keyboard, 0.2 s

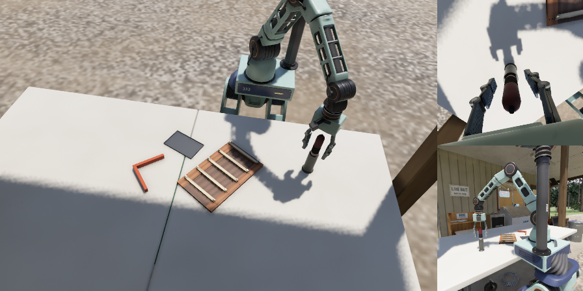R 416 898 793, -1 100 -1, -78 0 62, 70. Base. Camera 1035, 4 75 66, 100 -5 0

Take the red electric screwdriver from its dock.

> d4 f2 w5
